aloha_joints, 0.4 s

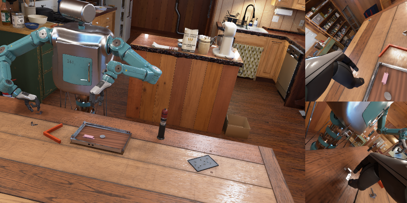R joints 27 61 -55 102 114 -58 -94, 302 -211 34, -6 27 -96, -22 94 28, 13, tips 15 26 124, 15 65 125, 6 44 74. L joints 51 62 -38 121 67 -72 17, 471 256 244, 0 0 -100, -86 51 0, 15, tips 15 -26 125, 15 -68 125, 6 -43 74. Torso joints 320. Base. Camera 1674 671 911, -89 -9 -44, -16 98 12
[0.884, 1.081, -0.666, 2.107, 1.162, -1.264, 0.293, 0.15, 0.015, -0.026, 0.125, 0.015, -0.068, 0.125, 0.006, -0.043, 0.074, 0.476, 1.067, -0.954, 1.775, 1.991, -1.016, -1.649, 0.14, 0.015, 0.026, 0.124, 0.015, 0.065, 0.125, 0.006, 0.044, 0.074, 0.320, 0.000, 0.000, 0.000]

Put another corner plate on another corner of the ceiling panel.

[0.884, 1.081, -0.667, 2.107, 1.162, -1.264, 0.294, 0.15, 0.015, -0.027, 0.124, 0.015, -0.067, 0.125, 0.006, -0.043, 0.074, 0.624, 1.026, -1.078, 2.005, 1.531, -1.004, -1.128, 0.14, 0.015, 0.027, 0.124, 0.015, 0.066, 0.125, 0.006, 0.044, 0.074, 0.320, 0.000, 0.000, 0.000]
